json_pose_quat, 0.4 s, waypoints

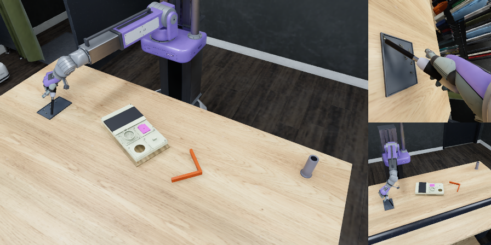R 702 -244 65, -33 -24 -91, 60 -80 0, 0, tips 65 96 79, 21 45 88, 5 37 83, -11 35 79, -28 40 74. Base. Camera 1425 892 1021, -62 -33 -71, -48 88 1
{"arm": {"position": [0.702, -0.244, 0.065], "rotation": [0.065, 0.928, 0.308, -0.198], "gripper": 0.000, "thumb": [0.065, 0.096, 0.079], "index": [0.021, 0.045, 0.088], "middle": [0.005, 0.037, 0.083], "ring": [-0.011, 0.035, 0.079], "little": [-0.028, 0.040, 0.074]}, "base": [0.000, 0.000, 0.000]}

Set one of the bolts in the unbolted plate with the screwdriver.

{"arm": {"position": [0.686, -0.238, 0.034], "rotation": [0.009, 0.960, 0.258, -0.105], "thumb": [0.064, 0.095, 0.081], "index": [0.021, 0.044, 0.084], "middle": [0.005, 0.036, 0.078], "ring": [-0.011, 0.034, 0.075], "little": [-0.028, 0.040, 0.073]}}
